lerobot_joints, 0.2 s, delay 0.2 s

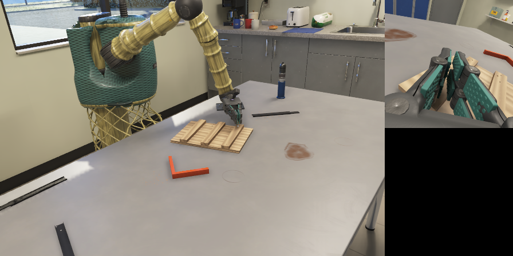R joints 121 18 12 112 62 96 162, 727 -450 829, 31 -94 -12, -95 -31 1, 6. Torso joints 525. Base. Camera 831 -1718 1374, -22 88 -42, 98 21 -6
{"j1.pos": 120.9, "j2.pos": 17.5, "j3.pos": 12.5, "j4.pos": 111.5, "j5.pos": 61.8, "j6.pos": 96.1, "j7.pos": 162.0, "grip.pos": 6, "t1.pos": 525.4, "forward.pos": 0.0, "left.pos": 0.0, "turn_left.pos": 0.0}

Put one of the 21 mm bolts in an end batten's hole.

{"j1.pos": 120.5, "j2.pos": 17.5, "j3.pos": 12.7, "j4.pos": 111.3, "j5.pos": 62.0, "j6.pos": 96.3, "j7.pos": 162.4, "grip.pos": 5, "t1.pos": 525.4, "forward.pos": 0.0, "left.pos": 0.0, "turn_left.pos": 0.0}
